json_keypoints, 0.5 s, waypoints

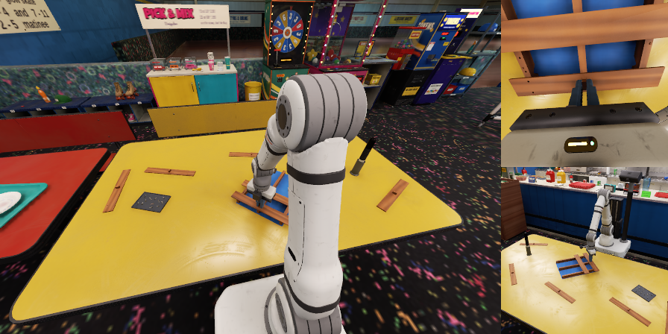R 440 4 46, 0 0 -100, -67 -74 0, 7. Base. Head -11 41. Camera 6 134 660, 74 -15 -66, -19 -98 0
{"arm": {"points": [440.1, 3.7, 165.9, 449.4, 14.2, 45.9, 431.0, -6.1, 45.8]}, "base": [0.0, 0.0, 0.000], "head": [-0.194, 0.717]}

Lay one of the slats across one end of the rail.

{"arm": {"points": [440.3, 3.5, 165.9, 454.7, 20.3, 45.9, 425.6, -12.2, 45.8]}}
